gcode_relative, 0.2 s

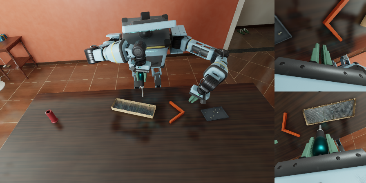R 480 -44 257, 1 0 -100, -27 -96 0, 34. L 528 279 88, -23 -29 -93, -35 -86 36, 8. Base. Camera 1240 -22 887, -72 -5 -69, 0 100 -8

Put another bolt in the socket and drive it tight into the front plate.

T1 G91 G1 X-3.6 Y21.1 Z8.3 A0.0 B0.0 C0.0 S19.7
T2 G91 G1 X3.1 Y45.8 Z-7.9 A5.3 B2.3 C8.2 S9.2
